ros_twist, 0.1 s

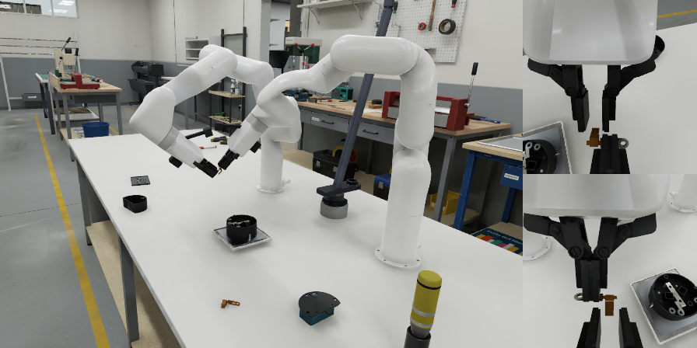R 436 -141 957, -74 20 -64, 32 94 -8, 18. L 379 -137 975, 55 -27 -79, -33 -94 10, 0. Camera 908 894 1305, -52 -80 -30, -84 54 3

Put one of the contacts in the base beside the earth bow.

right_twist: {linear: {x: 0.058, y: -0.070, z: 0.065}, angular: {x: 0.00, y: 0.00, z: -0.11}}
right_gripper: {position: 0.018}
left_twist: {linear: {x: 0.000, y: 0.000, z: 0.000}, angular: {x: 0.00, y: 0.00, z: 0.00}}
left_gripper: {position: 0.000}
